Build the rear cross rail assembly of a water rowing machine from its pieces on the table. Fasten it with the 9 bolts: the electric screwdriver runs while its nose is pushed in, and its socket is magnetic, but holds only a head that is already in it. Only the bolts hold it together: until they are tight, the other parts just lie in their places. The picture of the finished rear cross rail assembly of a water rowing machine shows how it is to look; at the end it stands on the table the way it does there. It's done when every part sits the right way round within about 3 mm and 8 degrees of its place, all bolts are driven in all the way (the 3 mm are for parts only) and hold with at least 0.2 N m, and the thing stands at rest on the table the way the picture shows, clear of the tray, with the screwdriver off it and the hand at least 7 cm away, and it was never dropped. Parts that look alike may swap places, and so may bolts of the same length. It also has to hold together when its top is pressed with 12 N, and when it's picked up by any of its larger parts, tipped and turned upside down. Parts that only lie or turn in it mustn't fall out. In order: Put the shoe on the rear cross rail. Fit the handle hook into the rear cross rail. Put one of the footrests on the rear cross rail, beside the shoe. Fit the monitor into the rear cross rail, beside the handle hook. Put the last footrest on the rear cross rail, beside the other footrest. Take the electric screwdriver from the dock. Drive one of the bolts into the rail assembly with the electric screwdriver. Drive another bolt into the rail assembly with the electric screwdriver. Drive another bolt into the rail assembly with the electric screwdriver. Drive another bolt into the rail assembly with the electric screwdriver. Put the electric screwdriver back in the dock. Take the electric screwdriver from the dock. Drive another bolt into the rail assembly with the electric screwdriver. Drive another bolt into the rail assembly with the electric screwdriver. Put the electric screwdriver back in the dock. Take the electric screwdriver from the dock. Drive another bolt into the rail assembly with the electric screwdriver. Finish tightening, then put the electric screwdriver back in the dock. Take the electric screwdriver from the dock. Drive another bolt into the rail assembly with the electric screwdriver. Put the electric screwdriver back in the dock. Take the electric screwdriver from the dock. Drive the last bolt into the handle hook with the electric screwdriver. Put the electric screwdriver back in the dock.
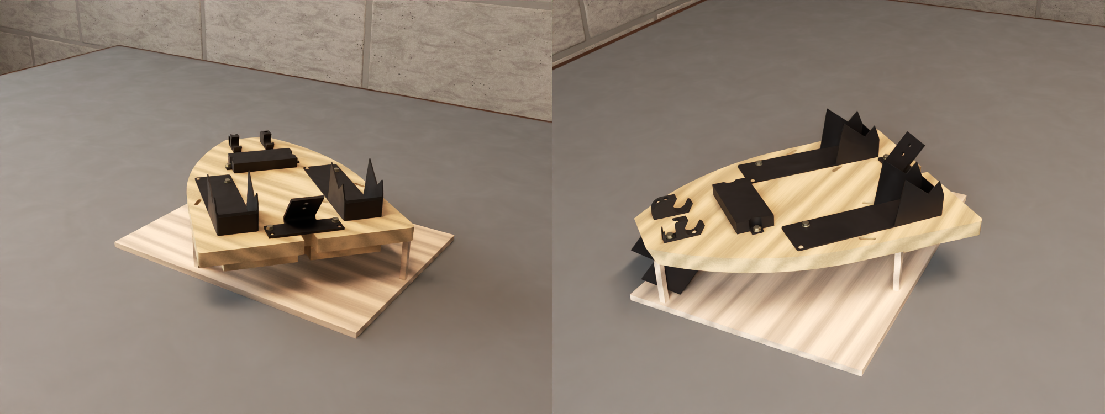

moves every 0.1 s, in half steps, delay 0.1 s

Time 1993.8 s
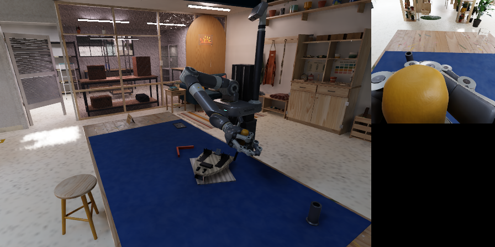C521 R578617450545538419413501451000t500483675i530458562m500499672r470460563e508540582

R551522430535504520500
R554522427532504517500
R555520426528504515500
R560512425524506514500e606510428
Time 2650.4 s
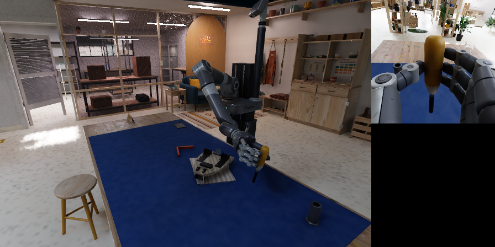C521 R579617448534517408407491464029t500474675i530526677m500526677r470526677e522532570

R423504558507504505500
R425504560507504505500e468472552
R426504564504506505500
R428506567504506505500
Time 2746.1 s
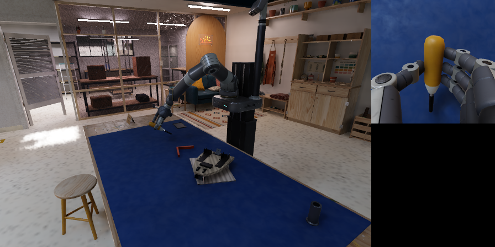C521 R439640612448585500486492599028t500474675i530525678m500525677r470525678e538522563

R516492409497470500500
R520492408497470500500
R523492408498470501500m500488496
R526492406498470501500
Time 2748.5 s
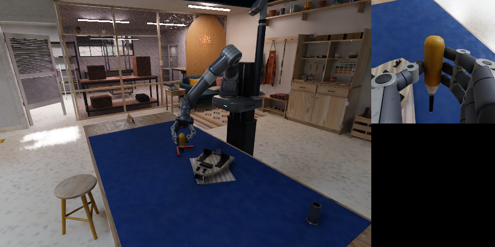C521 R493624513493554416400495505028t500474675i530525678m500525677r470525678e563512559

R535488474481470495500
R534490475479468494500
R529492479479468494500
R527492483481468492500
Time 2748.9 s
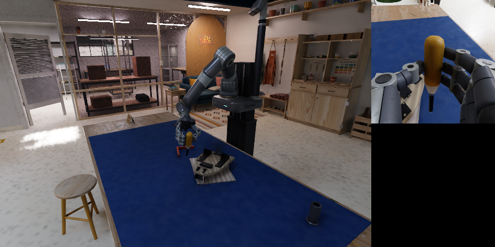C521 R502621506514540410402496482028t500474675i530525678m500525677r470525678e553515560

R526492481482468491500e447528505
R525494480484468490500
R522496479484468490500
R519496482485468489500
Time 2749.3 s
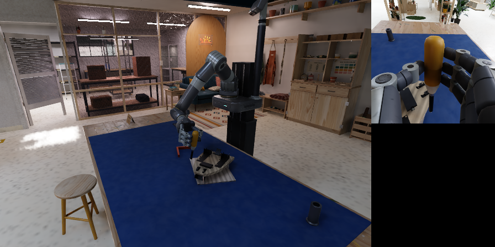C521 R509619501538527411408497460028t500474675i530525678m500525677r470525678e541521561

R516496482487466490500
R515496480488466489500
R513496479490468488500
R512498477491468489500
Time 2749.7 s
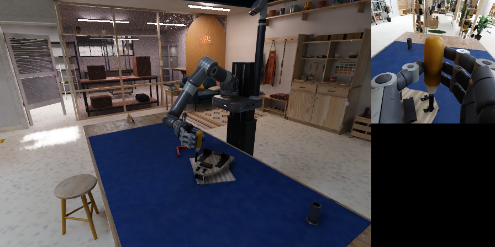C521 R514618497561514422421498438028t500474675i530525678m500525677r470525678e530529564

R512500477491466489500e464562504
R509502477492468491500
R509506477495472491500
R509512482496478493500
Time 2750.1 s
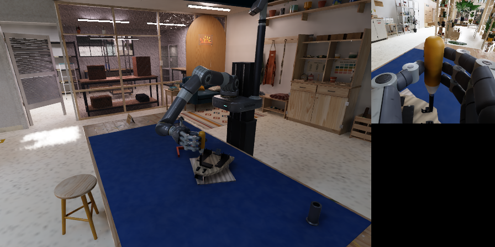C521 R517618492580504440440499420028t500474675i530525678m500525677r470525678e521542565

R507520489496484495500
R503520495497492497500
R502518499
R501512502
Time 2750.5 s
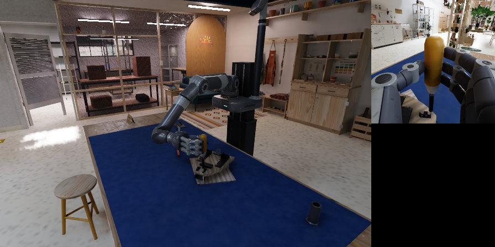C521 R519622489587499451451500413028t500474675i530525678m500525677r470525678e517555566

R501506502
R501502502
hold
Rr500487495
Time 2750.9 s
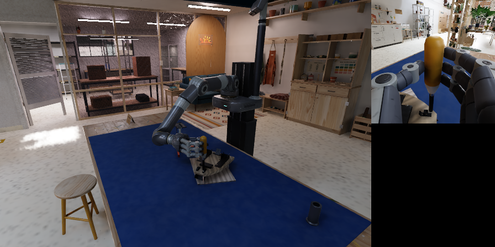C521 R519624489587499451451500413028t500474675i530525678m500525677r470525678e517557566

hold
hold
Rt500523491
hold
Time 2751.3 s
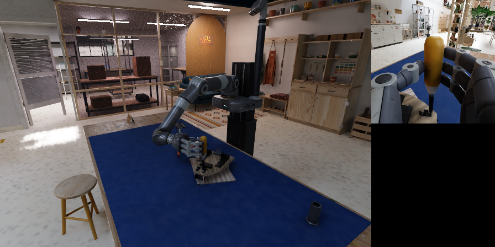C521 R519624489587499450450500413028t500474675i530525678m500525677r470525677e517556566

hold
hold
hold
hold
hold
hold
hold
Rr500488496
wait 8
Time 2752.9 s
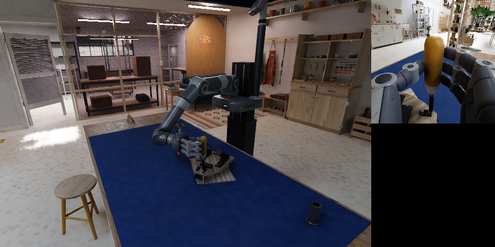C521 R519624489587499450450500413028t500474675i530525678m500525677r470525677e517556566

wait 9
Rm500489497
hold
hold
hold
hold
hold
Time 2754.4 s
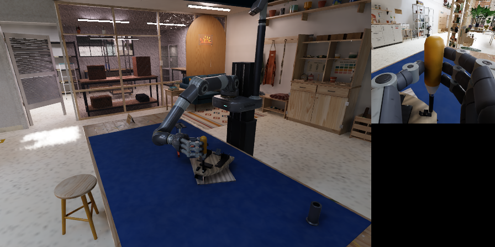C521 R519624489587499450450500413028t500474675i530525678m500525677r470525677e517556566

hold
hold
hold
hold
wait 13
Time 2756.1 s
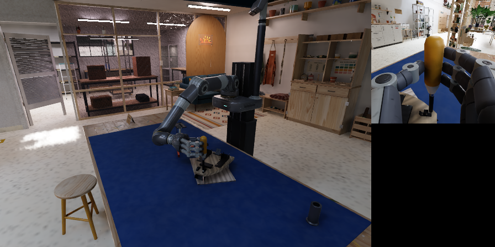C521 R519624489587499450450500413028t500474675i530525678m500525677r470525677e517556566

hold
hold
hold
hold
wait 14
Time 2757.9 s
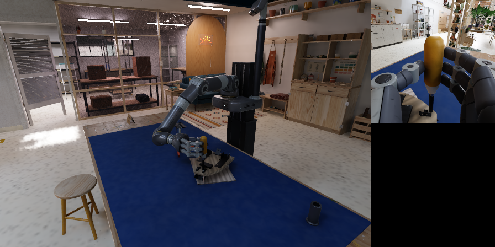C521 R519624489587499450450500413028t500474675i530525678m500525677r470525677e517556566

hold
hold
hold
hold
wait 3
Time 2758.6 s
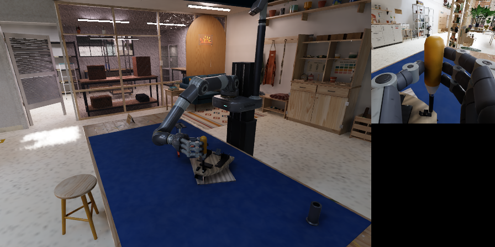C521 R519624489587499450450500413028t500474675i530525678m500525677r470525677e517556566

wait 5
Rr500488497
hold
hold
Rr500488496
hold
hold
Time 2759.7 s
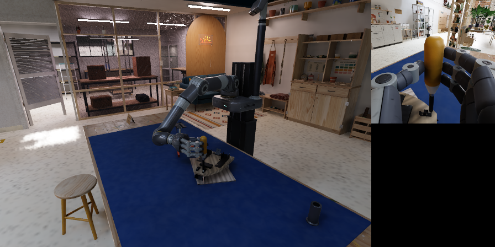C521 R519624489587499450450500413029t500474675i530525678m500525677r470526678e517556566

hold
hold
hold
hold
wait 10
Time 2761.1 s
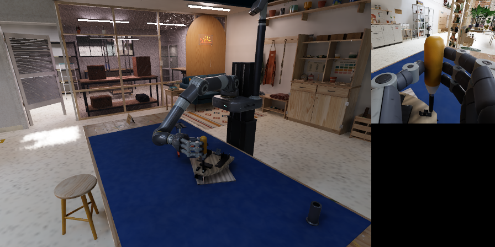C521 R519624489587499450450500413029t500474675i530525678m500525677r470526678e517556566

hold
hold
hold
hold
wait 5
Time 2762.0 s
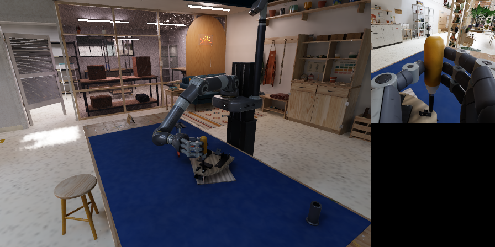C521 R519624489587499450450500413029t500474675i530525678m500525677r470526678e517556566

hold
hold
hold
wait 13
R501500504
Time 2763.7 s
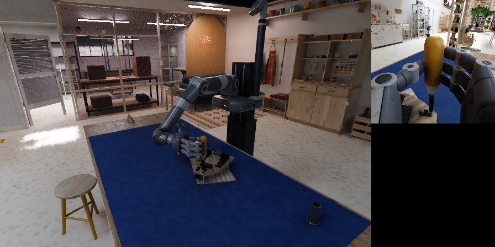C521 R519624489587499450450500413029t500474675i530525678m500525677r470526678e517556566

R501502504
R500504503
R501504502
R501504502
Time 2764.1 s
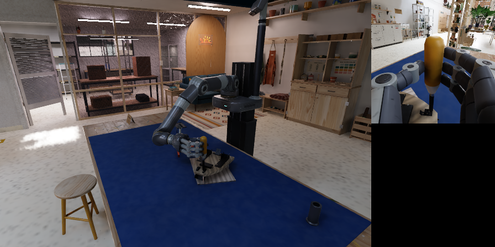C521 R519625490587499450450500413029t500474675i530525678m500525677r470526678e517557566

R501502502
R501502502
hold
hold
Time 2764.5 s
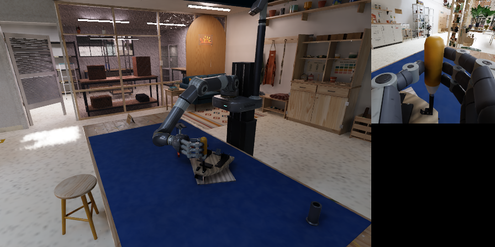C521 R519626490587499450450500413029t500474675i530525678m500525677r470526678e517557566

R500498500t500523490
hold
hold
Rt500523491
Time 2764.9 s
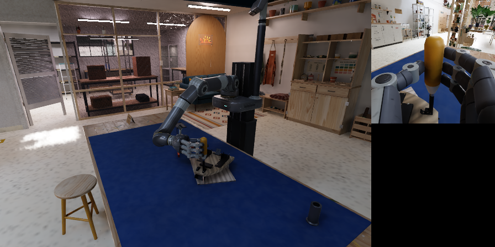C521 R519626490587499450450500413028t500474675i530525678m500526677r470526678e517557566

hold
Rr500487496
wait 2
R501502502
R501506502
R500508503503498500500
R498508501
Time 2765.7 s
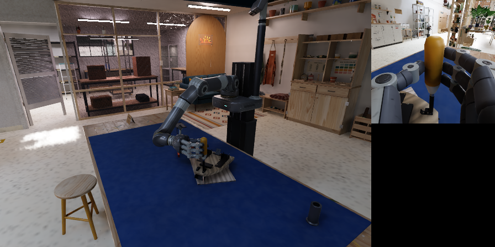C521 R519626490587499451451500413028t500474674i530525678m500526678r470526678e517558566

R500508500500500500500
R501508502
R503508503
R501510502
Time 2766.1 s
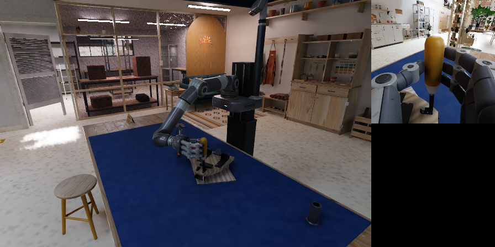C521 R519627490587499451451500413028t500474674i530525678m500526678r470526678e517559566

hold
hold
R503510503
hold
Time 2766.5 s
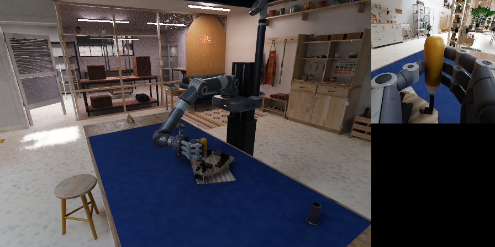C521 R519627490587499451451499413028t500474674i530525678m500526678r470526678e517559566

hold
R500510503
Ri500486495
hold
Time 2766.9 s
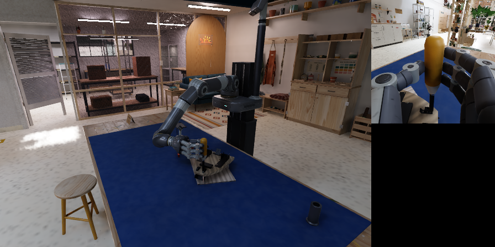C521 R519627490587499451451499413028t500474674i530526678m500526678r470526678e517559566

hold
hold
Re433496563
hold
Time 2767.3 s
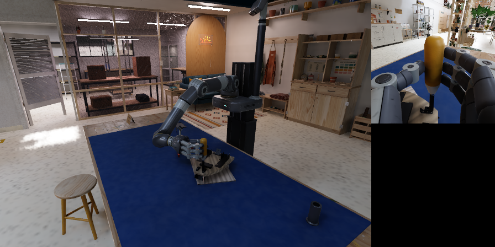C521 R520627490587499451451500413028t500474674i530525678m500526678r470526678e513559569

hold
hold
hold
hold
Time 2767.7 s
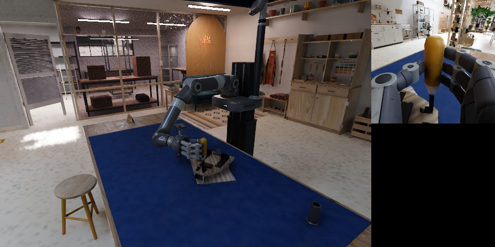C521 R519627490587499451451500413028t500474674i530526678m500526678r470526678e508558574

hold
hold
hold
R501506502
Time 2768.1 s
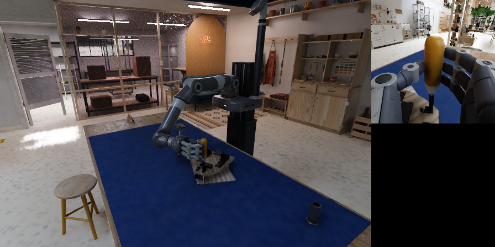C521 R519628490587499451451500413028t500474674i530526678m500526678r470526678e508558574

hold
hold
hold
hold
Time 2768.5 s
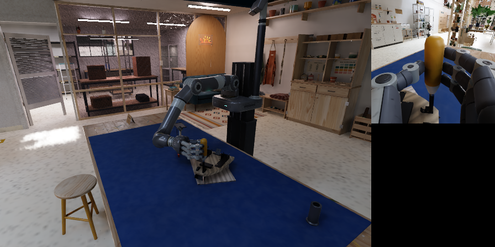C521 R519628490587499451451500413028t500474674i530526678m500526678r470526678e508558574

hold
hold
hold
hold
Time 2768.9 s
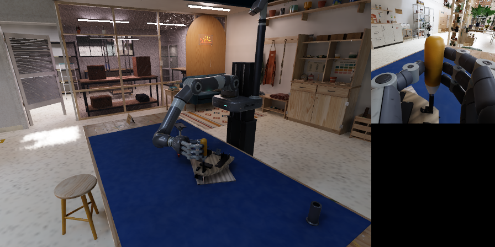C521 R519628490587499451451500413028t500474674i530526678m500526678r470526678e508558574

Rt500522491
hold
hold
hold
hold
hold
hold
hold
hold
hold
hold
hold
hold
hold
hold
hold
hold
hold
hold
hold
hold
hold
hold
hold
Rm500488496
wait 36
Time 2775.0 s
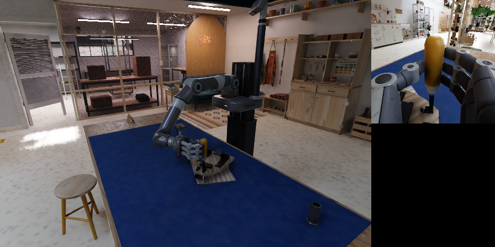C521 R519628490587499451451500413028t500474674i530525678m500526678r470526678e508558574

hold
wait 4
R503508500
R504508499
R504508499
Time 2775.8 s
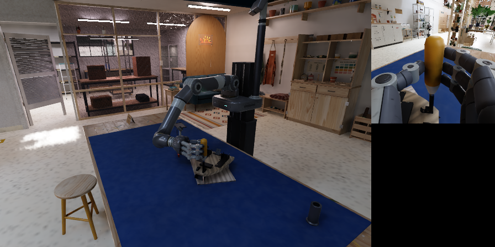C521 R520628490587499451451500413028t500474674i530526678m500526678r470526678e508558574

R504508499
hold
R503508500
hold
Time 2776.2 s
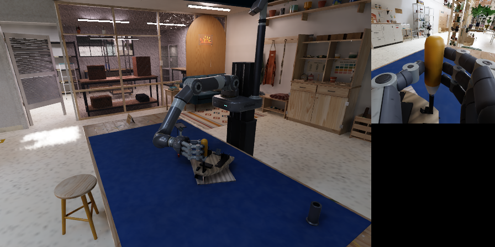C521 R520628490587499451451500413028t500474674i530526678m500526677r470526677e509558573

R501510502
hold
hold
R501508502
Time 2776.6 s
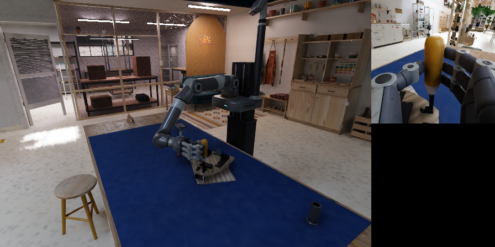C521 R520629490587499451451500413028t500474674i530526678m500526677r470526677e509559573

R500510500
hold
hold
R503510500
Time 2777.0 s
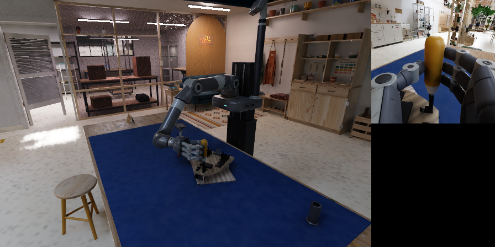C521 R520629490587499451451500413028t500474674i530526678m500526677r470526677e509559573

hold
R503510500
hold
R501512502
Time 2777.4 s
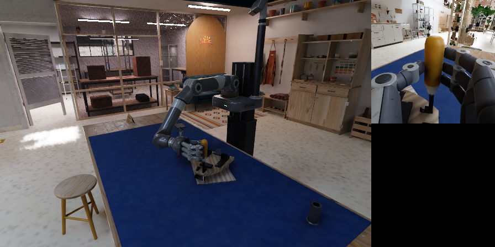C521 R520629490587499451451500413028t500474674i530526678m500526677r470526677e509559573

hold
hold
hold
hold
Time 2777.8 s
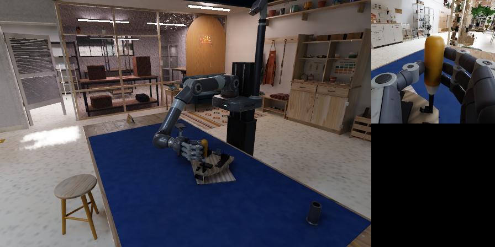C521 R520629490587499451451500413028t500474674i530526678m500526677r470526677e509560573

hold
Re439522571
hold
hold
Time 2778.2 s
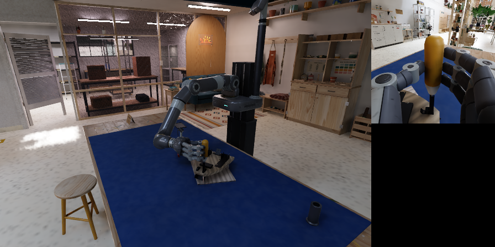C521 R520629490587499451451500413028t500474674i530526678m500526677r470526677e502561581

hold
hold
hold
R501512502
